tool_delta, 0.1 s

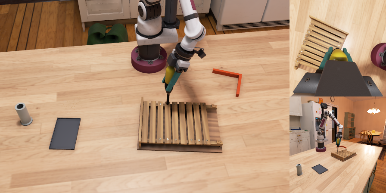R 86 841 836, -34 94 -9, -28 -1 96, 34. Camera 995, 0 74 68, 100 0 0

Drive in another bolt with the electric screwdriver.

R500500499500500500490
